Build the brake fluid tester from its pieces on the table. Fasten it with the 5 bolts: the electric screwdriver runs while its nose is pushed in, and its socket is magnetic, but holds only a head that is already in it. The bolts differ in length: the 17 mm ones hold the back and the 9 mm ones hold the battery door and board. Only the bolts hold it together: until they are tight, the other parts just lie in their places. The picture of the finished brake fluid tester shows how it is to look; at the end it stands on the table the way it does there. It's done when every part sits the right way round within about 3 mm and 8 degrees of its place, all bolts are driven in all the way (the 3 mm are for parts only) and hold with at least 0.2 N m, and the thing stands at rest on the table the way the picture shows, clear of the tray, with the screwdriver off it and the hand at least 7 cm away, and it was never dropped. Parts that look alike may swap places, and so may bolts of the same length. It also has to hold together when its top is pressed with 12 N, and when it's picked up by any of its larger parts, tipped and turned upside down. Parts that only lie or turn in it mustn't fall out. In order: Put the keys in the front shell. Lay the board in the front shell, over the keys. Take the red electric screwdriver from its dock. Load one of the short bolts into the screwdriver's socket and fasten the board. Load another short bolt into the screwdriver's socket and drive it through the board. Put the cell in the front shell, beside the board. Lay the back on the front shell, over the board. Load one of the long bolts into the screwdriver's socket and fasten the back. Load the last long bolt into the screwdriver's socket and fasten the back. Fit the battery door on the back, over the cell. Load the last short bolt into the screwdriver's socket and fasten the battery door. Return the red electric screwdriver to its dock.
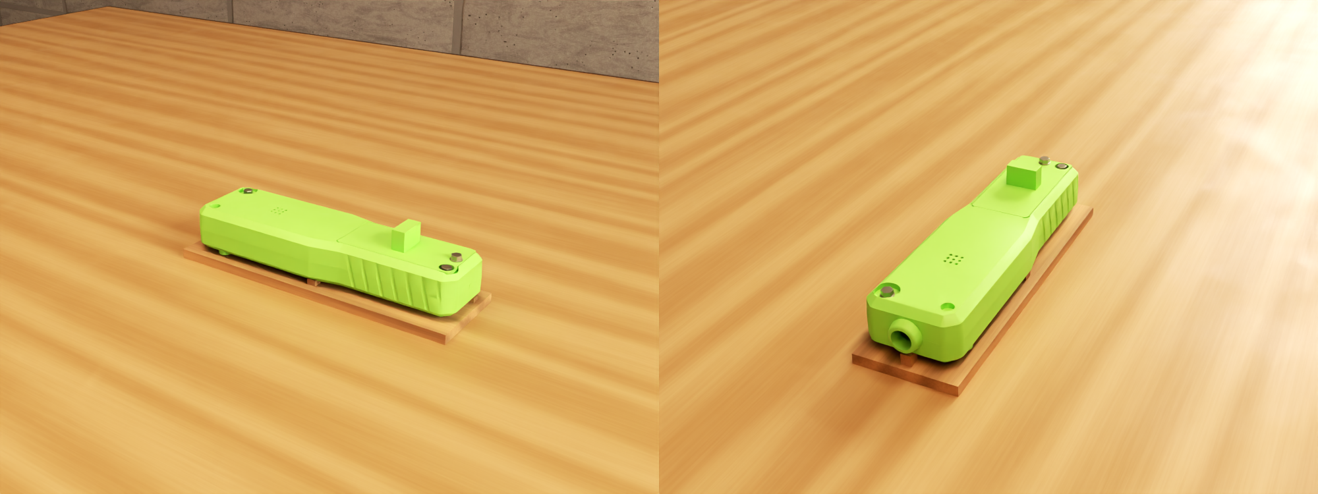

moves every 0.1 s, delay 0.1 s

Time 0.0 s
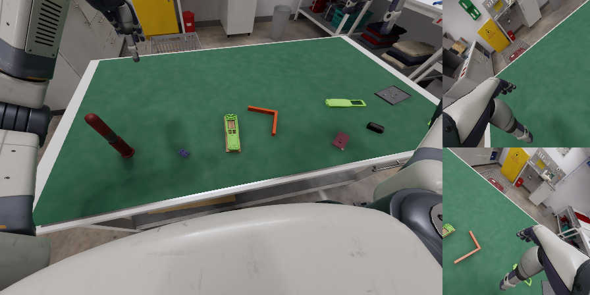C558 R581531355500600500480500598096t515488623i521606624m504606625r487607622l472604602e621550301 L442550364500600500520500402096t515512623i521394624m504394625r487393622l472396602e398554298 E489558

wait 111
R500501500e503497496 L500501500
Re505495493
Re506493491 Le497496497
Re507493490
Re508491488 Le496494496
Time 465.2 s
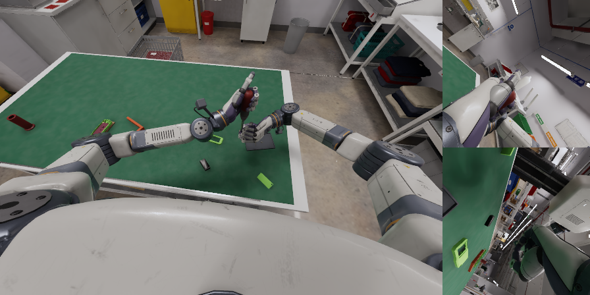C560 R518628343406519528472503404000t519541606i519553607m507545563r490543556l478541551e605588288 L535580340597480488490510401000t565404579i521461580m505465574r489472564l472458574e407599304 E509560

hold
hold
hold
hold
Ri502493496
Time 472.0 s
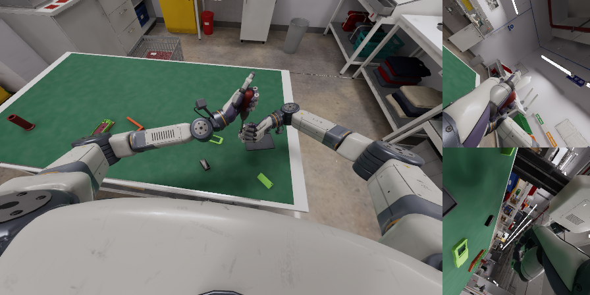C560 R518628343406519528472503404000t518541606i519553608m507545563r490543556l478541551e605588288 L535580340597480488490510401000t565404579i521461580m505465574r489472564l472458574e407599304 E509560

R501500500499498500500
R502499500499496500500 L500500500
R503498500499494500500
R504497501499493500500
R503497501499495500500
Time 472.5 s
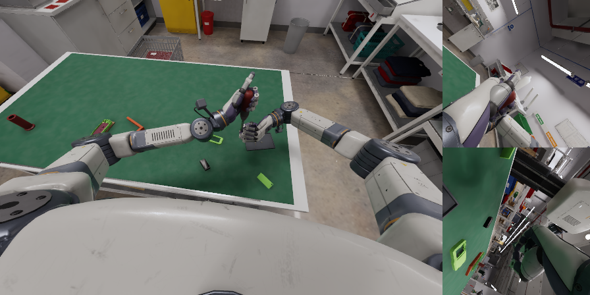C560 R519628343404519521479502402000t518541606i519553608m507545563r490543556l478541551e602587291 L535580340597480488490510401000t565404579i521461580m505465574r489472564l472458574e407599303 E509560

R501498500499497500500
R500498500
R500498500500499500500
hold
R500499499
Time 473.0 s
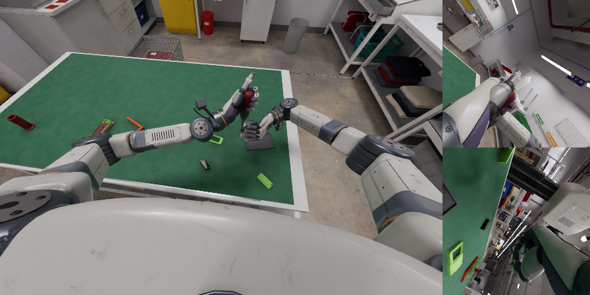C560 R519627343403519517483501401000t518541606i519553608m507545563r490543556l478541551e601586292 L535580340597480488490510401000t565404579i521461580m505465574r489472564l472458574e407599304 E509560

hold
hold
hold
hold
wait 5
R499500500
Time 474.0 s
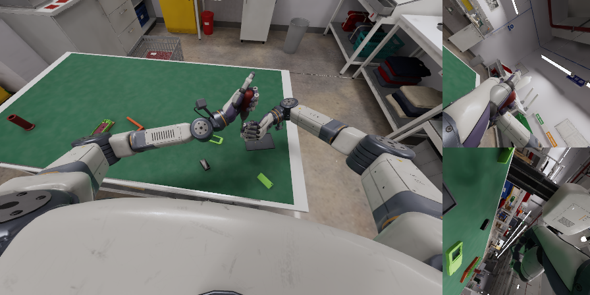C560 R519626343403519517483501401000t518541606i519553607m507545563r490543556l478541551e601586292 L535580340597480488490510401000t565404579i521461580m505465574r489472564l472458574e407599304 E509560

R499501500e500497502
R500502500
hold
hold
hold
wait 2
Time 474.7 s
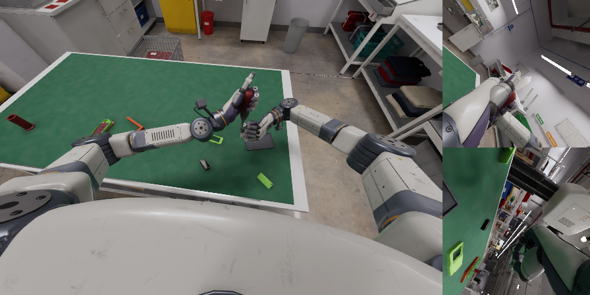C560 R519627343403519517483501401000t518541606i519553607m507545563r490543556l478541551e601586292 L535580340597480488490510401000t565404579i521461580m505465574r489472564l472458574e407599304 E509560

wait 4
R500499499
R499498500
R499497500
R499497500
hold
hold
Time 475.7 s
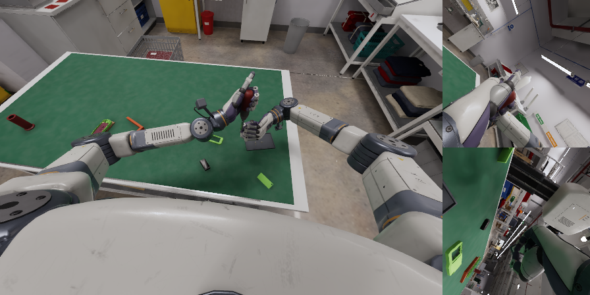C560 R519626343403519517483501401000t519541606i519553607m507545563r490543556l478541551e601585292 L535580340597480488490510401000t565404579i521461580m505465574r489472564l472458574e407598304 E509560

R500499499t500506497
hold
R501499499
R502500500 Ll500500498
R502500500
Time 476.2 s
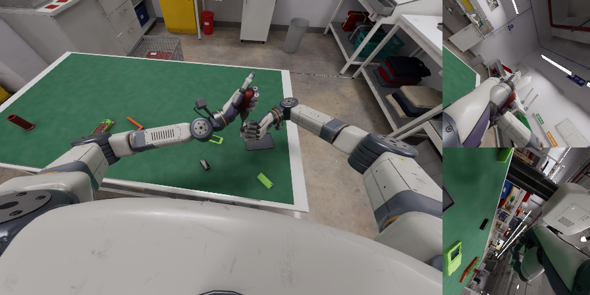C560 R519626343403519517483501401000t518541606i519553607m507545563r490543556l478541551e601585292 L535580340597480488489509401000t565404579i521461580m505465574r489472564l472458574e407598304 E509560

R501500501
R500500502
hold
R499501501t500506497 Li500500495
R498501500
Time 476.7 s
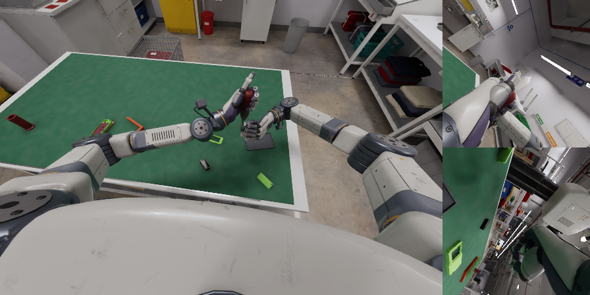C560 R519626343403519517483501401000t518541606i519553607m507545563r490543556l478541551e601585292 L535580340597480488489510401000t565404579i521461580m505465574r489471564l472458574e407599303 E509560

R499501499
R499501498500497500500i502492494 Lm500499495
R500500499500492500500
R499500501500489500500
R499499501500488500500
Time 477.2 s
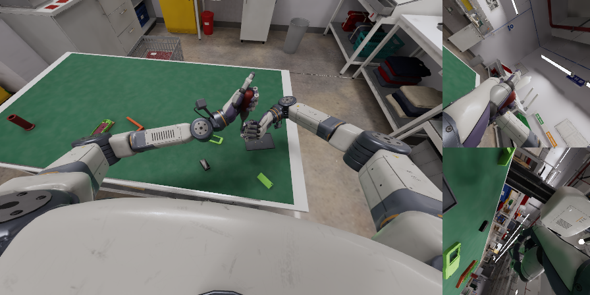C560 R519626343402519508492501400000t518541606i522553607m507545563r490543556l478541551e596585296 L535580340597480488490510401000t564404579i521461580m505466574r489472564l472458574e407599304 E509560

R499499500500490500500
R500499500500494500500
R500500499500501500500
R500500499500508500500
R501500499500512500500
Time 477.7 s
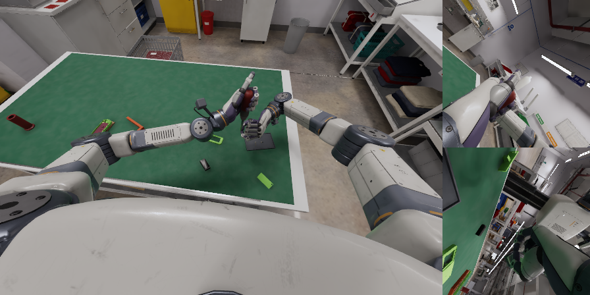C560 R519626343402519502498501400000t517541606i522553607m507545563r490543556l478541551e592584298 L535580340597480488490509401000t564404579i521461580m505466574r489472564l472458574e407598304 E509560

R501499499500513500500 Lr500500497
R501499499500514500500t502506497
R500500500500514500500
R500500500500514500500 Lr500499497
R499500499500513500500
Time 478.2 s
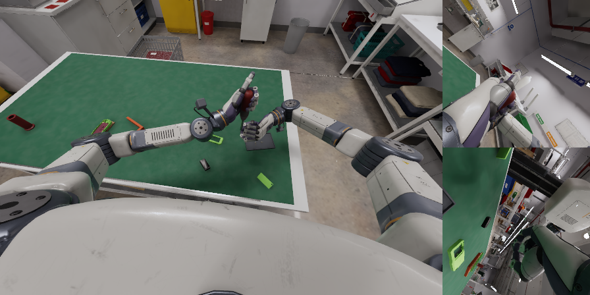C560 R519626344406519527472500404000t518541606i522553607m507545563r490543556l478541551e605586288 L535580340597480488489510401000t564404579i521461580m505466574r489472564l472458574e407598304 E509560

R499500499500509500500 Li501500495
R500500499500504500500
R500500499
hold
Rt502506497
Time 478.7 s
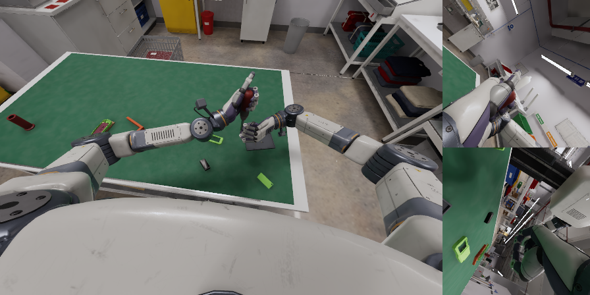C560 R519626343408519535464500407000t518541606i522553607m507545563r490543556l478541551e609587285 L535580340597480488489510401000t565404579i522462580m505466574r489472563l472458574e407598304 E509560

hold
hold
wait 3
R500501500
hold
R500502500t503506497
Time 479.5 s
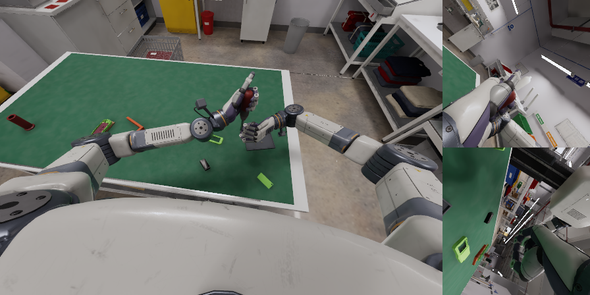C560 R519626343408519535464500407000t518541606i522553607m507545563r490543556l478541551e609587285 L535580340597480488490510401000t565404579i522462580m505466574r489472563l472458574e407599304 E509560

Lm501499495
hold
hold
Rt498506497i498496498
R500499500 L500500500
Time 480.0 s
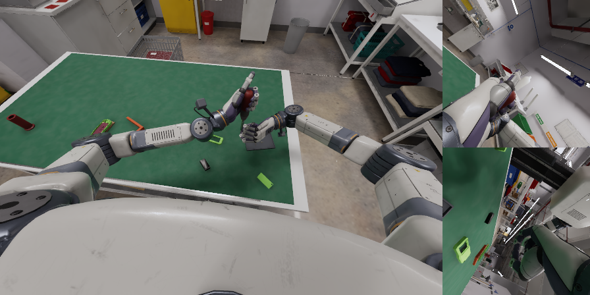C560 R519627343408520535464500407000t520542605i522551606m507545563r490543556l478541551e609587285 L535580340597480488489510401000t565404579i522462580m505466574r489472563l472458574e407599304 E509560

Rt499506497i499495498
Rt500504498i501497499
Rt500505497i501496498m500500501
Ri501495498r500499500
Rt500506496
Rt500507496i501494497
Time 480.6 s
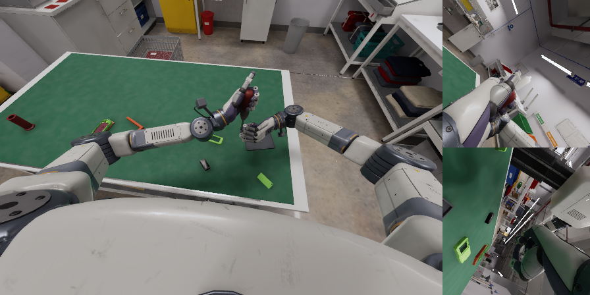C560 R519627343408519535464500407000t518541606i520551607m507545564r490542556l478541551e609587285 L535580340597481488489510401000t565404579i522462580m505466574r489472563l472458574e407598304 E509560

Rm500500499r500501500
hold
Rt500504498i500497499m499500500
Rm500499502r500499502l501499502
Rm500499504
Rr500499502l501499502
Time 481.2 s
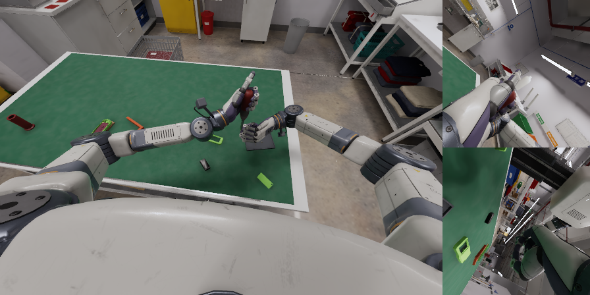C560 R519627343408519535464500407000t518542606i520551607m507544564r490542558l478541552e609587285 L535580340597481488489510401000t565404579i522462580m505466574r489472563l472458574e407598304 E509560

Rr500499502
Rm500500501l500500501
Rm500500501l500500501
hold
hold
hold
hold
hold
hold
hold
hold
hold
hold
hold
hold
hold
hold
hold
hold
hold
hold
hold
Li500500495
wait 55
Rt500502498i500499499m500500502r500500502l500500501
Rt499497499i499503500m500499505r500499504l500500503
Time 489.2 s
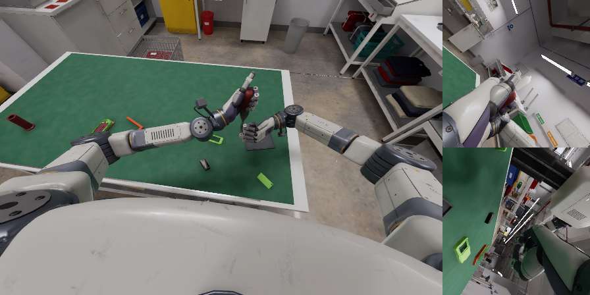C560 R519627343408519535464500407000t518542606i520551607m507544568r490541561l479540555e609587285 L535580340597481488489510401000t565404579i521462580m505466574r489472563l472458574e407598304 E509560

Rt499494500i498507501m500500506r500499505l500500503
Rr500499503
R499499500i499506501r500500502l500499503
Ri499504500 Ll500500498
Ri499503500
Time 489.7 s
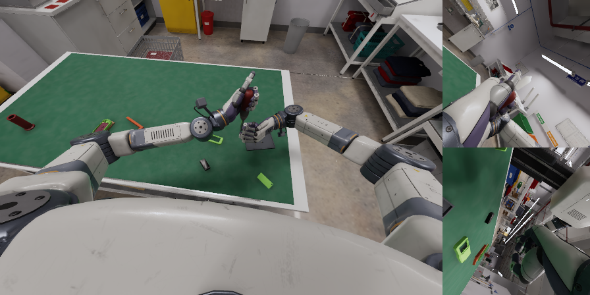C560 R519626344408519535464501407001t517536606i518559608m507544574r490540566l478539560e608587285 L535581340597481488489509401000t565404579i521462580m505466574r489472563l472458574e407598304 E509560

Rt500498500 Li500500495
hold
Rt500496500i500502500 Lm500499495
Rt500497500
hold
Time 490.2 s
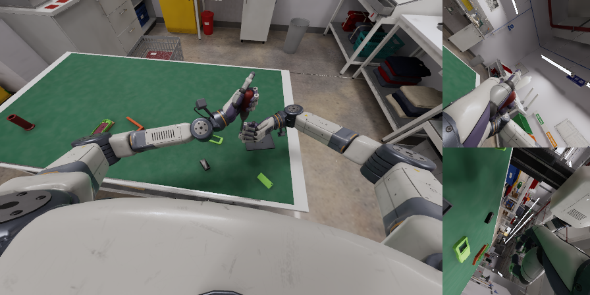C560 R519627344408519535464500407005t517532606i518561608m507544574r490540566l478539560e609587285 L535580340597480488490509401000t565404579i521462579m505466574r489472563l472459574e407599304 E509560

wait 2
R502500499
R504499498
R509497496
R513496494t500494500i499506500
R518496491500502499500t499484503i497518501 L500499500
